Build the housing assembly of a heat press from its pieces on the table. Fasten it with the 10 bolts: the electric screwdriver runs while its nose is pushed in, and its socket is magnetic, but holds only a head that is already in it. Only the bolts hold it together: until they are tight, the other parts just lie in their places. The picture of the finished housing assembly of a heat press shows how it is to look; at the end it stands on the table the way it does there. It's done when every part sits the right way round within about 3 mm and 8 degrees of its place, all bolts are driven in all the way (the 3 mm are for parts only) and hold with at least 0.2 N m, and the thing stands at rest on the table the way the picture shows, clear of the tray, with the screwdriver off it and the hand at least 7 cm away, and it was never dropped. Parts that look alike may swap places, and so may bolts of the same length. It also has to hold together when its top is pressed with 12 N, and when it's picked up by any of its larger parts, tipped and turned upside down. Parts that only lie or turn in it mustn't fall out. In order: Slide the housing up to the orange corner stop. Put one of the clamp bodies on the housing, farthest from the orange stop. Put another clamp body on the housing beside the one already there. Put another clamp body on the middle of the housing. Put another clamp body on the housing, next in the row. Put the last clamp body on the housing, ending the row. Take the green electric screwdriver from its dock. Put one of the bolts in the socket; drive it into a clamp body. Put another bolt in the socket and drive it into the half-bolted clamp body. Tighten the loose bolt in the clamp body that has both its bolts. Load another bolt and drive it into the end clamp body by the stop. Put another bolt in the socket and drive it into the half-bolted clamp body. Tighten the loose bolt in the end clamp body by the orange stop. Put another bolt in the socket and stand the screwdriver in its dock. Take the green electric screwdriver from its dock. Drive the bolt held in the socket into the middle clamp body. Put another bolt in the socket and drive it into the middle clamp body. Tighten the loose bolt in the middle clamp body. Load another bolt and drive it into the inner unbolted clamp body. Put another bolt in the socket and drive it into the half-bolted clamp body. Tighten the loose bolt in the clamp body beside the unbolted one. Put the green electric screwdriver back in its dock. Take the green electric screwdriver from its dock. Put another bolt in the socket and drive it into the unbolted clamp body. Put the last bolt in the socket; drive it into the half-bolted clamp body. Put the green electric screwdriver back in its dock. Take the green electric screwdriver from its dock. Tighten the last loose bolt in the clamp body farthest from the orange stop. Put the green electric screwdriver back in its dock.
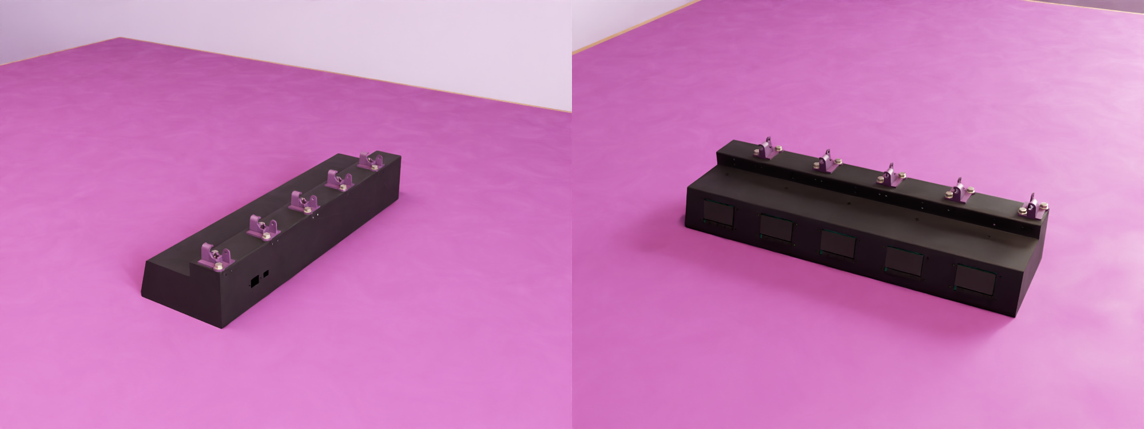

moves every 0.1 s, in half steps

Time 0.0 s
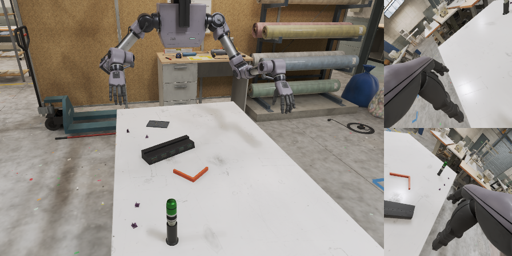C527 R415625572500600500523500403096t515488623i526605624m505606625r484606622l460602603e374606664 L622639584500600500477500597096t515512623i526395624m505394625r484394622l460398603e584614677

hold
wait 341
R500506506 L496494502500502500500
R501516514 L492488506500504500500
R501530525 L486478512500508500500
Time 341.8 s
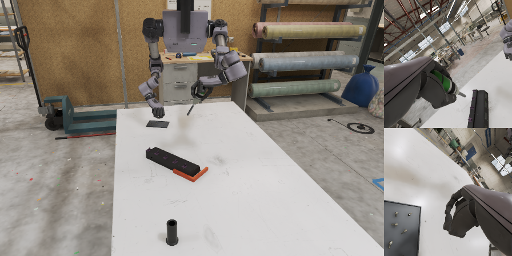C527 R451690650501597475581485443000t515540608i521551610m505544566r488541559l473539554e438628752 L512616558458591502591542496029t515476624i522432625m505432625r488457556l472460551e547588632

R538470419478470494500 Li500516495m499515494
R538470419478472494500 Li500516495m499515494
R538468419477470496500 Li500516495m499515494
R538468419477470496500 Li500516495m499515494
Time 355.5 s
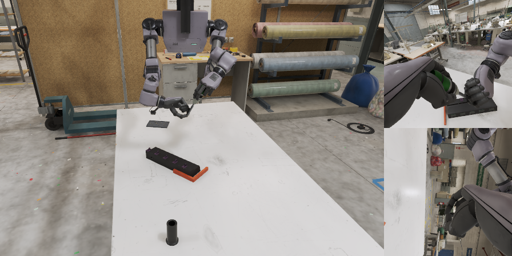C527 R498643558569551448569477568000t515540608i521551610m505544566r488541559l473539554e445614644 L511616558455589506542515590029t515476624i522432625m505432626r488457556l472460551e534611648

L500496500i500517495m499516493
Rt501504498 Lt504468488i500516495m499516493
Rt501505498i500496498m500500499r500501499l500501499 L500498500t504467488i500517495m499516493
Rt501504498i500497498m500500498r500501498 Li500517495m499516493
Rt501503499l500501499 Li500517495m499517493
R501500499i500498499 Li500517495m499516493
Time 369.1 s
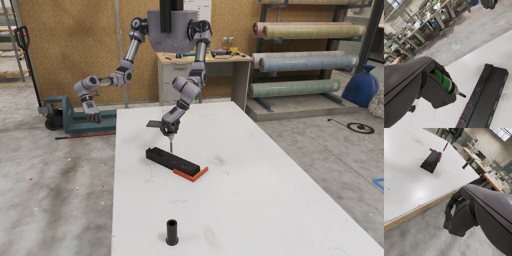C527 R366676599501600500563500422000t515542608i521549609m505544570r489541562l473538556e390627684 L479655537503600503592496538029t515476624i522432625m505432625r488457556l472460551e511613621

Lt504465487i500518495
Lt504466488i500517495m499517493
Lt504467488i500517495m499517493
Li500517495m499517493
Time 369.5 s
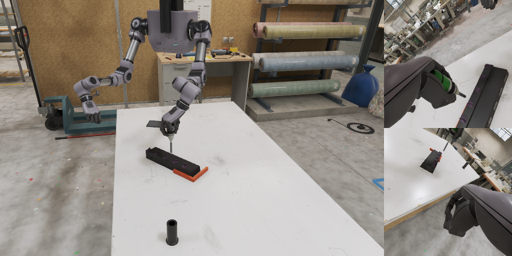C527 R366676599501600500563500422000t515542608i521549609m505544570r489541562l473538556e390627684 L478655537503600503592496538029t514476624i522432625m505432625r488457556l472460551e511613621

Lt504468489i500516495m499516493
Lt504469489i500516495m499516493
Li500516495m499516493
Li500516495m499516493
Li500516495m499516493
Li500516495m499516493
Li500516495m499516493
Li500516495m499516493
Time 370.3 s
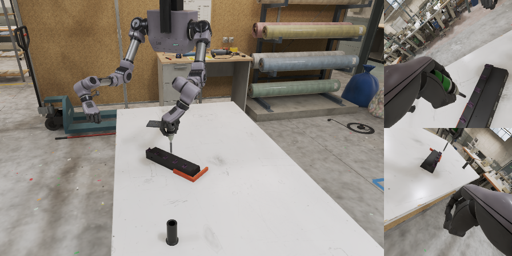C527 R366676599501600500563500422000t515542608i521549609m505544570r489541562l473538556e390627684 L478655537503600503592496538029t515476624i522432625m505432625r488457556l472460551e511613621

Li500516495m499516493
Li500516495m499516493
Li500516495m499516493
Li500516495m499516493
Li500516495m499516493
Li500516495m499516493
Li500516495m499516493
Li500516495m499516493
Li500516495m499516493
Li500516495m499516493
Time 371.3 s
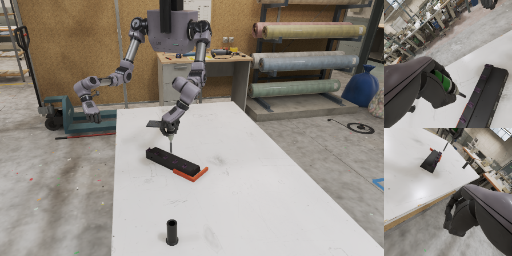C527 R366676599501600500563500422000t515542608i521549609m505544570r489541562l473538556e390627684 L478655537503600503592496538029t515476624i522432625m505432625r488457556l472460551e511613621

Li500516495m499516493
Li500516495m499516493
Li500516495m499516493
Li500516495m499516493
Li500516495m499516493
Li500516495m499516493
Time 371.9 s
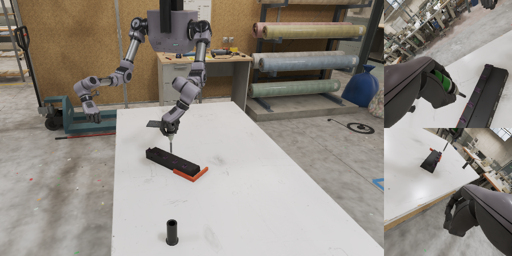C527 R366676599501600500563500422000t515542608i521549609m505544570r489541562l473538556e390627684 L478655537503600503592496538029t515476624i522432625m505432625r488457556l472460551e511613621

Li500516495m499516493
Li500516495m499516493
Li500516495m499516493
Li500516495m499516493
Li500516495m499516493
Li500516495m499516493
Li500516495m499516493
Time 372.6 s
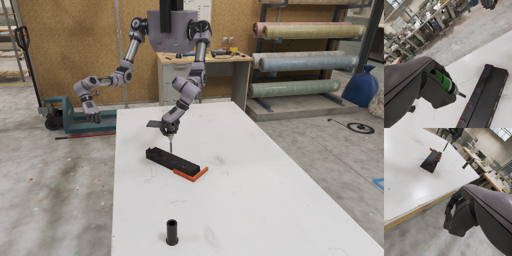C527 R366676599501600500563500422000t515542608i521549609m505544570r489541562l473538556e390627684 L478655537503600503592496538029t515476624i522432625m505432625r488457556l472460551e511613621

Li500516495m499516493
Li500516495m499516493
Li500516495m499516493
Li500516495m499516493
Li500516495m499516493
Li500516495m499516493
Li500516495m499516493
Li500516495m499516493
Li500516495m499516493
Li500516495m499516493
Li500516495m499516493
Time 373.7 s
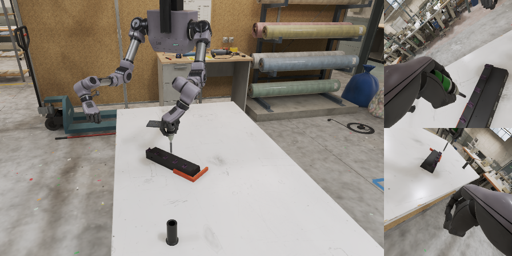C527 R366676599501600500563500422000t515542608i521549609m505544570r489541562l473538556e390627684 L478655537503600503592496538029t515476624i522432625m505432625r488457556l472460551e511613621

Li500516495m499516493
L501502499i500516495m499516493
L501510499i500516495m499516493
L504522498i500516495m499516493
L508534497i500516495m499516493
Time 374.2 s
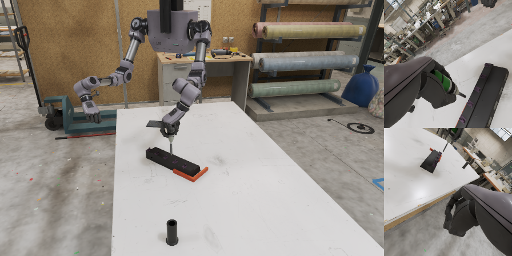C527 R366676599501600500563500422000t515542608i521549609m505544570r489541562l473538556e390627684 L479658536503600503592496538029t515476624i522432625m505432625r488457556l472460551e511613621

L511538497i500516495m499516493
L508534497i500516495m499516493
L506526497i500516495m499516493
L501514499i500516495m499516493
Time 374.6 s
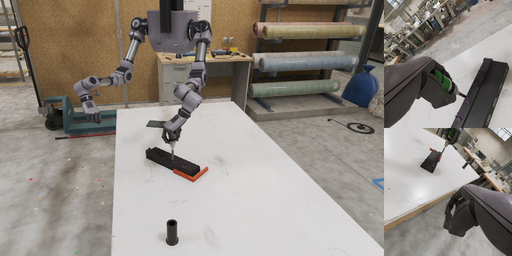C527 R366676599501600500563500422000t515542608i521549609m505544570r489541562l473538556e390627684 L481665536503600503592496538029t515476624i522432625m505432625r488457556l472460551e511612621

L501504499i500516495m499516493
L500500500i500516495m499516493
Li500516495m499516493
Li500516495m499516493
Li500516495m499516493
Li500516495m499516493
Li500516495m499516493
Li500516495m499516493
Li500516495m499516493
Li500516495m499516493
Li500516495m499516493
Li500516495m499516493
Li500516495m499516493
Li500516495m499516493
Li500516495m499516493
Li500516495m499516493
Li500516495m499516493
Li500516495m499516493
Li500516495m499516493
Li500516495m499516493
Li500516495m499516493
Li500516495m499516493
Li500516495m499516493
Li500516495m499516493
Li500516495m499516493
Li500516495m499516493
Li500516495m499516493
Li500516495m499516493
Li500516495m499516493
Li500516495m499516493
Li500516495m499516493
Li500516495m499516493
Li500516495m499516493
Li500516495m499516493
Li500516495m499516493
Li500516495m499516493
Li500516495m499516493
Li500516495m499516493
Li500516495m499516493
Li500516495m499516493
Li500516495m499516493
Li500516495m499516493
Li500516495m499516493
Li500516495m499516493
Li500516495m499516493
L501498499i500516495m499516493
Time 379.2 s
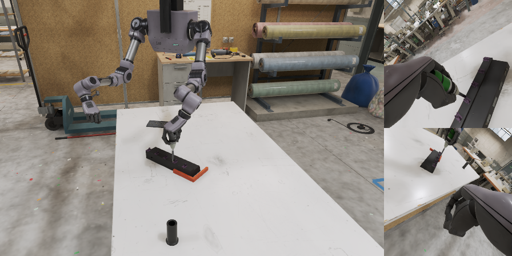C527 R366676599501600500563500422000t515542608i521549609m505544570r489541562l473538556e390627684 L481666536503600503592496538029t515476624i522432625m505432625r488457556l472460551e511613621

L501500499i500516495m499516493
L500502497i500516495m499516493
Li500516495m499516493
L500500500i500516495m499516493
L500500500i500516495m499516493
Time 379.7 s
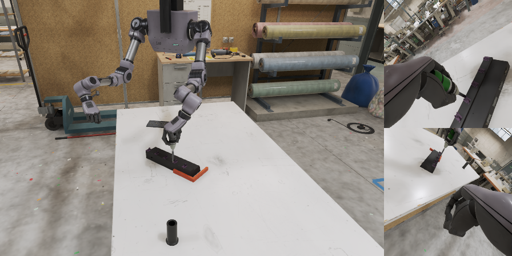C527 R366676599501600500563500422000t515542608i521549609m505544570r489541562l473538556e390627684 L481667536503600503592496538029t515476624i522432625m505432625r488457556l472460551e511612621

L499502501i500516495m499516493
L500498500t505468489i500516496m499516494
Li500516496m499516494
Li500516495m499516493
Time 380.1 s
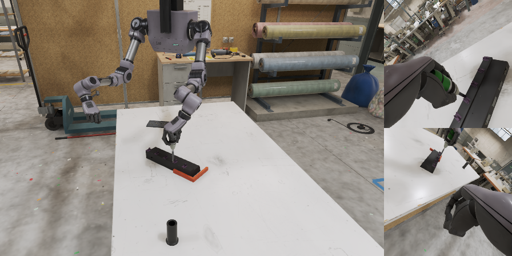C527 R366676599501600500563500422000t515542608i521549609m505544570r489541562l473538556e390627684 L481667536503600503592496538029t516476624i522431626m505432626r488457556l472460551e511613621

Lt503469489i500517495m499516493
Li500517495m499516493
Li500517495m499516493
Lt502471490i500516495m499515493
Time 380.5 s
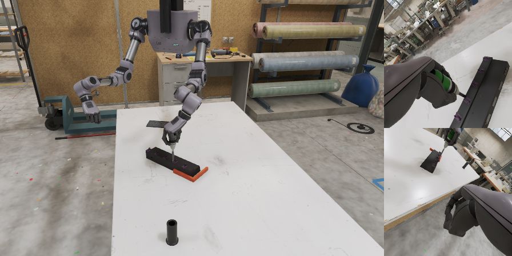C527 R366676599501600500563500422000t515542608i521549609m505544570r489541562l473538556e390627684 L481667536503600503592496538029t516476624i522431626m505432626r488457556l472460551e511613621

Li500515495m499515493
Lt502472491i500515496m499515494
Li500515496m499515494
Lt503470489i500516495m499516493
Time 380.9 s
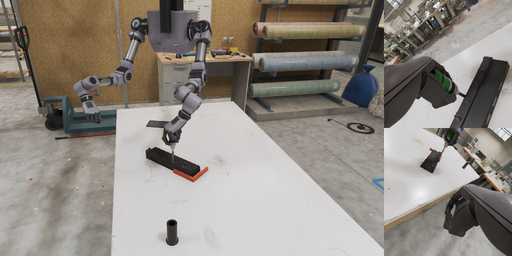C527 R366676599501600500563500422000t515542608i521549609m505544570r489541562l473538556e390627684 L481667536503600503592496538029t515476624i522432625m505432625r488457556l472460551e511613621

Li500516495m499516493
Li500516495m499516493
Lt504465486i500518494m499518492
Lt505463485i499519494m499519492
Li499519494
Li499519494
Lt504464486i499519494
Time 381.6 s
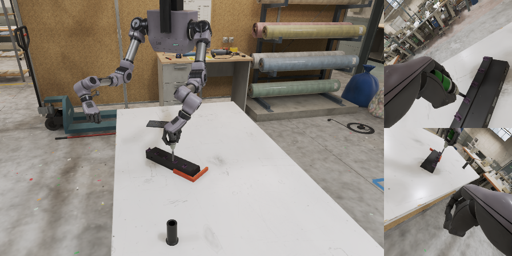C527 R366676599501600500563500422000t515542608i521549609m505544570r489541562l473538556e390627684 L481667536503600503592496538029t515475624i522432625m505432625r488457556l472460551e511613621

Lt504466487i500518494m499518492
L499496499t504468488i500517495m499517493
Lt504469489i500516495m499516493
Lt504470490i500515496m499516494
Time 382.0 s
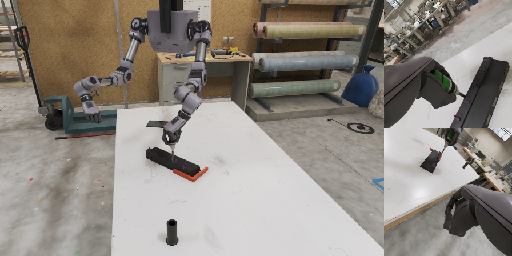C527 R366676599501600500563500422000t515542608i521549609m505544570r489541562l473538556e390627684 L481667536503600503592496538029t515476624i522432625m505432625r488457556l472460551e511612621

L497498500t504471490i500515496m499515494
Li500515496m499515494
Lt503472491i500515496m499515494
L500500500i500515496m499515494
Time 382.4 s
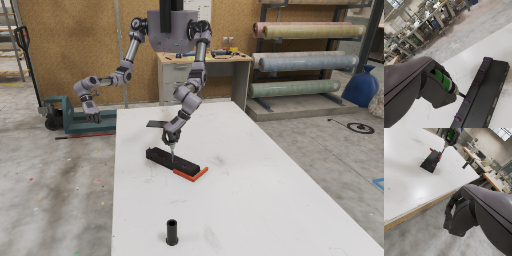C527 R366676599501600500563500422000t515542608i521549609m505544570r489541562l473538556e390627684 L480667536503600503592496538029t515476624i522431626m505432625r488457556l472460551e511613621

L500502500t503471490i500516495m499516493
Li500516495m499515494
L499500499t503469489i500517495m499516493
L499500499t503466487i500518494m499518492
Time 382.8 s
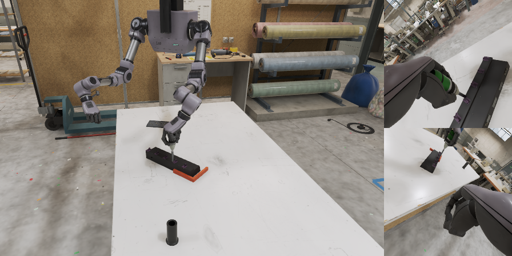C527 R366676599501600500563500422000t515542608i521549609m505544570r489541562l473538556e390627684 L480668536503600503592496538029t515476624i522431625m505432625r488457556l472460551e511613621

L500502500t504465486i499519494
Li499519494
L500498500i499519494
Li499519494m499519492
Li499519494m499519492
Li499519494m499519492
Li499519494
Li499519494
Lt504466487i500518494m499518492
Lt504467488i500517495m499517493
Lt504469489i500517495m499517493
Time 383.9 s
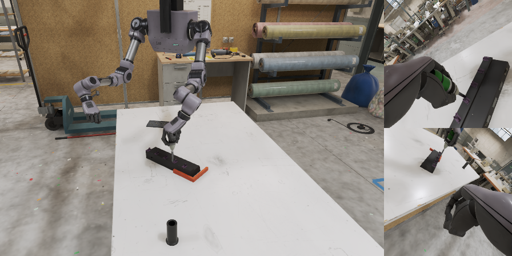C527 R366676599501600500563500422000t515542608i521549609m505544570r489541562l473538556e390627684 L480668536503600503592496538029t514476624i522432625m505432625r488457556l472460551e511613621

Li500516495m499516493
Lt504470490i500516496m499516494
Lt504471490i500515496m499516494
Li500515495m499516493
Lt503472491i500515496m499515494
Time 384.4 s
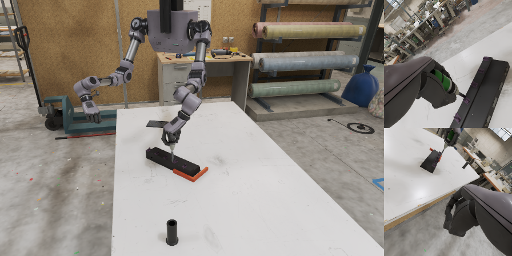C527 R366676599501600500563500422000t515542608i521549609m505544570r489541562l473538556e390627684 L480668536503600503592496538029t515476624i522431625m505432625r488457556l472460551e511613621

Li500515496m499515494
Lt503470489i500516495m499516493
Li500516495m499516493
Lt504467488i500518495m499517493
Lt504465486i499519494m499519492
Lt504463485i499520493
Lt504464486i499519494
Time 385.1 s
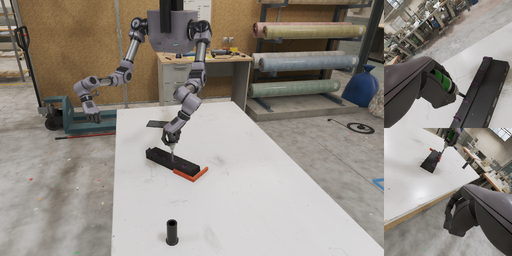C527 R366676599501600500563500422000t515542608i521549609m505544570r489541562l473538556e390627684 L480668536503600503592496538029t514475624i522432625m505432625r488457556l472460551e511613621

Li499519494
Lt505465486i500518494
Lt505467488i500517495m499518493
Lt505468489i500517495m499517493
Lt504469489i500516495m499516493
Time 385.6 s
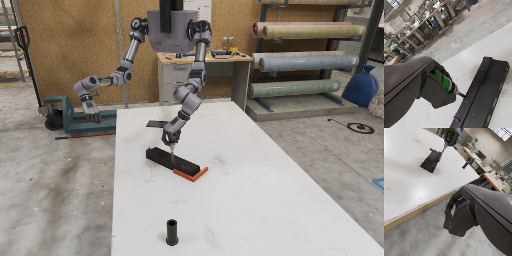C527 R366676599501600500563500422000t515542608i521549609m505544570r489541562l473538556e390627684 L480668536503600503592496538029t515476624i522432625m505432625r488457556l472460551e511613621

Li500516495m499516493
Lt504470489i500516495m499516493
Lt504470490i500516496m499516494
Li500516496m499516494
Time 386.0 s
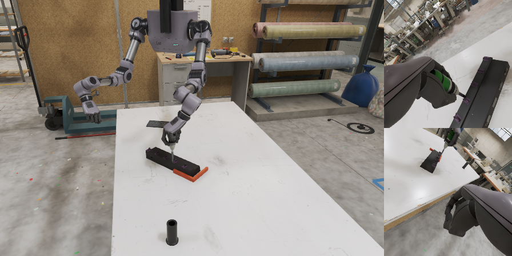C527 R366676599501600500563500422000t515542608i521549609m505544570r489541562l473538556e390627684 L480668536503600503592496538029t515476624i522431626m505432625r488457556l472460551e511613621

Lt503469489i500516495m499516493
Lt503470489i500516495m499516493
Lt503471490i500516495m499515493
Li500515496m499515494
L501498499t504467488i500517495m499517493
L503498500i500518495m499517493
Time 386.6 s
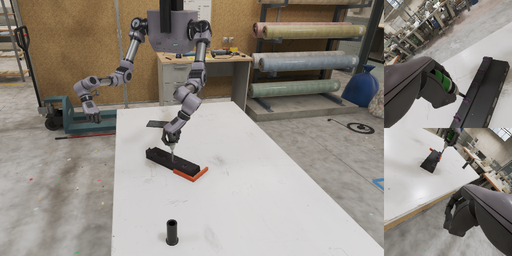C527 R366676599501600500563500422000t515542608i521549609m505544570r489541562l473538556e390627684 L480668536503600503592496538029t515476624i522432626m505432625r488457556l472460551e511613621

L503500503i500518495m499517493
L500498503t503468489i500517495m499517493
L497498500t503469489i500516495m499516493
L497498497t503470490i500516495m499515494
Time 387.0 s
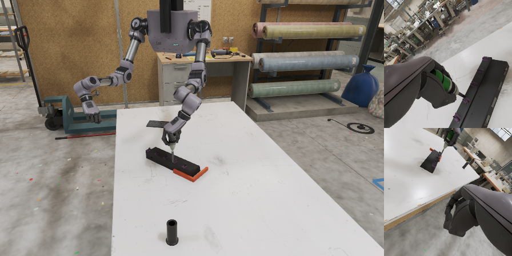C527 R366676599501600500563500422000t515542608i521549609m505544570r489541562l473538556e390627684 L480668537503600503592497538029t515476624i522432626m505432625r488457556l472460551e511613621

L498498496t503471490i500515495m499515494
L501498496i500515496m499515494
L504498498i500515495m499515494
L504498501t504467488i500517495m499517493
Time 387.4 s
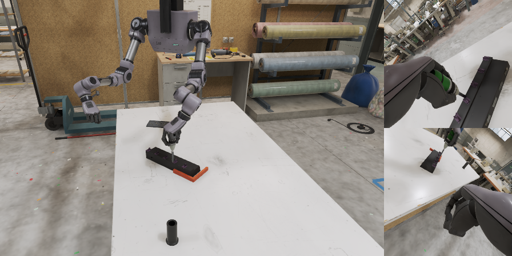C527 R366676599501600500563500422000t515542608i521549609m505544570r489541562l473538556e390627684 L480668536503600503592496538029t515476624i522432625m505432625r488457556l472460551e511613621

L503498503i500518495m499517493
L499498501t504466487i500518494m499518492
L497498500t504467488i500517495m499517493
L496498499t504468489i500517495m499517493
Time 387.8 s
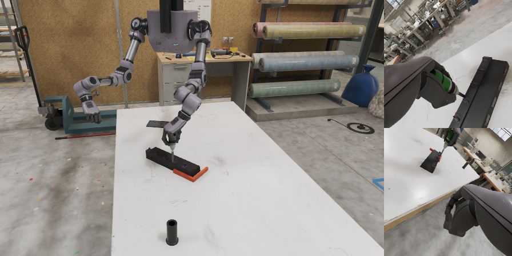C527 R366676599501600500563500422000t515542608i521549609m505544570r489541562l473538556e390627684 L480668537503600503592497538029t515476624i522432625m505432625r488457556l472460551e511613621

Lt504469489i500517495m499516493
Li500516495m499516493
L501498499i500516495m499516493
Li500516495m499516493
Li500516495m499516493
L500498500i500516495m499516493
Li500516495m499516493
Li500516495m499516493
Li500516495m499516493
Lt503469489i500516495m499516493
Li500516495m499516493
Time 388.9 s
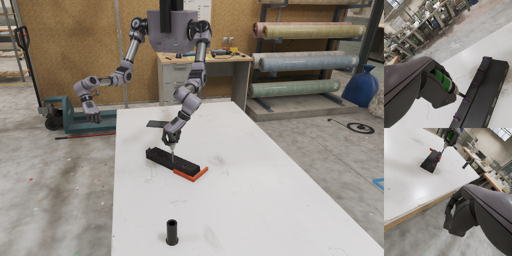C527 R366676599501600500563500422000t515542608i521549609m505544570r489541562l473538556e390627684 L480668537503600503592496538029t515476624i522432625m505432625r488457556l472460551e511613621

Li500516495m499516493
Li500516495m499516493
Lt504469489i500516495m499516493
Li500516495m499516493
Li500516495m499516493
Li500516495m499516493
Li500516495m499516493
Li500516495m499516493
Li500516495m499516493
Li500516495m499516493
Li500516495m499516493
Li500516495m499516493
Li500516495m499516493
Li500516495m499516493
Li500516495m499516493
Li500516495m499516493
Li500516495m499516493
Li500516495m499516493
Li500516495m499516493
Li500516495m499516493
Li500516495m499516493
Li500516495m499516493
Li500516495m499516493
Li500516495m499516493
Li500516495m499516493
L500500500i500516495m499516493
L500504500i500516495m499516493
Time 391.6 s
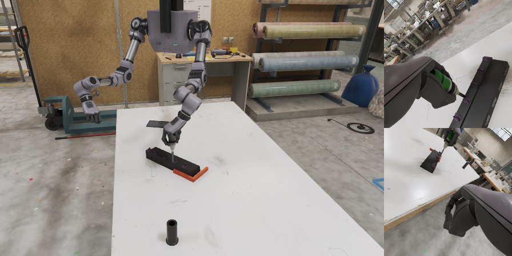C527 R366676599501600500563500422000t515542608i521549609m505544570r489541562l473538556e390627684 L480668537503600502592497538029t514476624i522432625m505432625r488457556l472460551e511613621

L500506500i500516495m499516493
L500508503i500516495m499516493
L502510504t505466487i500518495m499517493
L502512504t505465486i500518494m499518492
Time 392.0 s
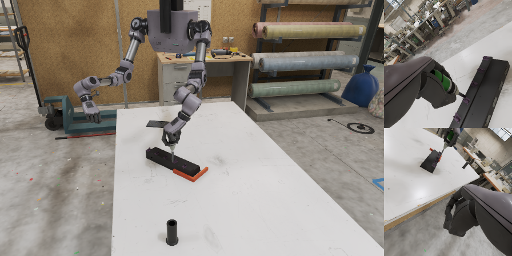C527 R366676599501600500563500422000t515542608i521549609m505544570r489541562l473538556e390627684 L480669536503600502592497538029t515476624i522432625m505432625r488457556l472460551e511613621

L502510504i500518494m499518492
Li500518494m499518492
Li500519494m499518492
Lt504463485i499519494m499519492
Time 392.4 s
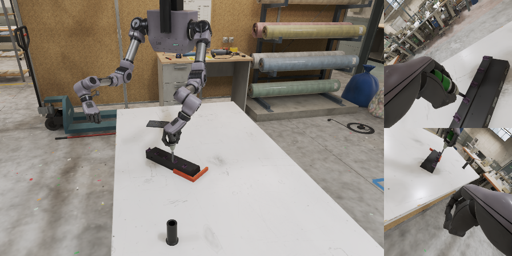C527 R366676599501600500563500422000t515542608i521549609m505544570r489541562l473538556e390627684 L480669536503600502592497538029t515476624i522432625m505432625r488457556l472460551e511613621

Lt504462485i499520494
Li499520494
Lt505463485i499520494
Lt505464486i500519494m499518492
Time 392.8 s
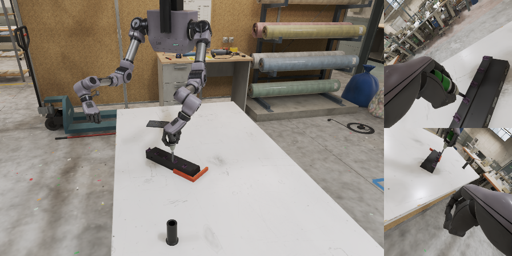C527 R366676599501600500563500422000t515542608i521549609m505544570r489541562l473538556e390627684 L480669536503600502592497538029t515476624i522432625m505432625r488457556l472460551e511613621

Lt504466488i500518495m499517493
Lt504468488i500517494m499516493
Lt504468489i500517495m499516494
Lt504469489i500516495m499516494
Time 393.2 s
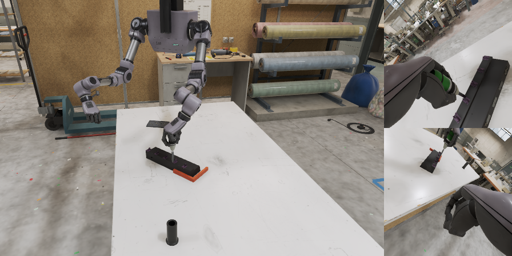C527 R366676599501600500563500422000t515542608i521549609m505544570r489541562l473538556e390627684 L480669536503600502592497538029t515476624i522432625m505432625r488457556l472460551e511613621

Lt504468488i500516495m499516493
Li500516495m499516493
Lt504466488i500518495m499517493
Lt504463485i499520494m499519492
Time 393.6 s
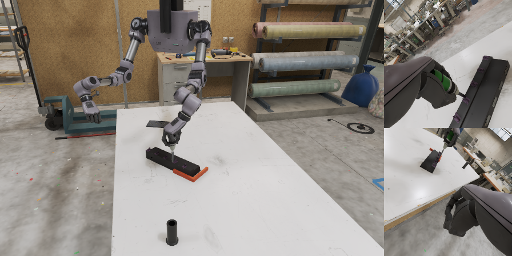C527 R366676599501600500563500422000t515542608i521549609m505544570r489541562l473538556e390627684 L480669536503600502592497538029t515476624i522432625m505432625r488457556l472460551e511613621

Lt504462485i499520494
Li499520494
Lt505463486i499519494m499519492
Lt505465487i500518494m499518493
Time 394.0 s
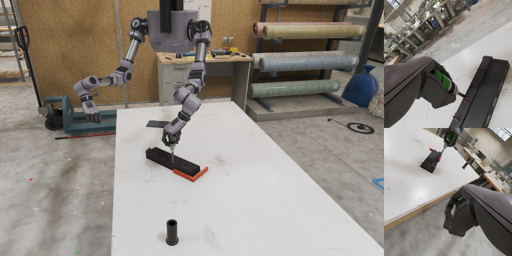C527 R366676599501600500563500422000t515542608i521549609m505544570r489541562l473538556e390627684 L480669536503600502592497538029t514476624i522432625m505432625r488457556l472460551e511613621

L502504504t504467488i500517495m499517493
L500502503t504468489i500517495m499516494
L499502501t504469489i500516495m499516494
L497500500500500497500i500516495m499516493
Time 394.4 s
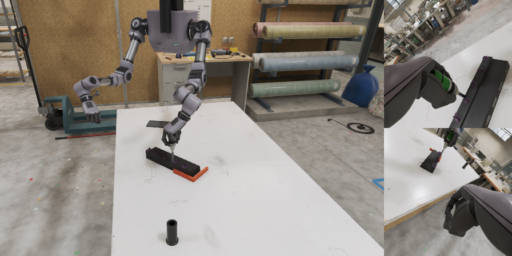C527 R366676599501600500563500422000t515542608i521549609m505544570r489541562l473538556e390627684 L480669536503600502592496538029t515476624i522432625m505432625r488457556l472460551e511613621

L493502505497500492500t504470490i500516496m499515494
L485502508494500486500t504469489i500516495m499516493
L477502511492500482500i500516495m499516494
L474504511490500478500i500516495m499515494
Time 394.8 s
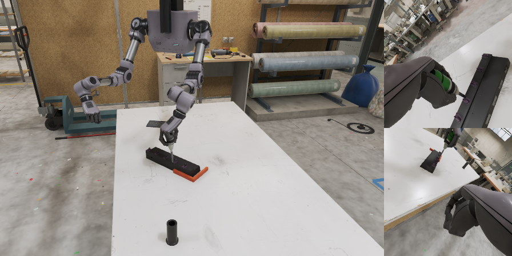C527 R366676599501600500563500422000t515542608i521549609m505544570r489541562l473538556e390627684 L477669538514599497591488539029t515476624i522432625m505432625r488457556l472460551e507615624

L472506513487500475500t504466488i500518495m499517493
L474508514489500477500t504465487i500518495m499517493
L475508515489500477500i500518495m499517493
L479508514489500477500t504467488i500517494m499517493
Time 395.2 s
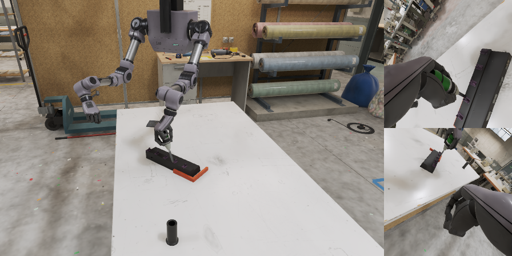C527 R366676599501600500563500422000t515542608i521549609m505544570r489541562l473538556e390627684 L472670540531594489588476540029t515476624i522432626m505432625r488457556l472460551e497618630

L482508511492500482500t504468489i500517495
L486506506495500488500t504469489i500516495m499516494
L494498503i500516495m499516494
L499492501t504467488i500517495m499516493
